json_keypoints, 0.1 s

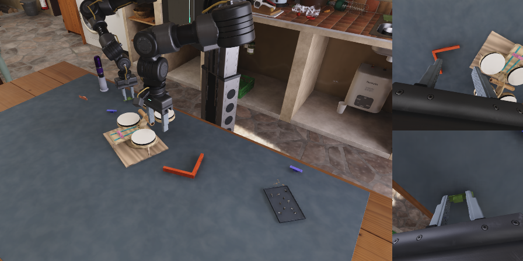R 358 -214 20, 0 0 -100, 100 -7 0, 32. L 471 389 255, 1 0 -100, 23 -97 1, 60. Camera 788 1087 823, -44 -65 -62, -83 56 0
{"right": {"points": [357.9, -214.3, 139.5, 331.6, -212.3, 19.6, 383.6, -215.7, 19.4]}, "left": {"points": [470.1, 389.8, 375.4, 479.8, 350.3, 255.7, 461.6, 428.2, 255.2]}}

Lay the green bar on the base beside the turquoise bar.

{"right": {"points": [358.1, -214.8, 137.2, 332.1, -212.7, 17.3, 384.0, -216.1, 17.2]}, "left": {"points": [469.9, 389.2, 375.9, 479.6, 349.8, 256.1, 461.4, 427.7, 255.7]}}
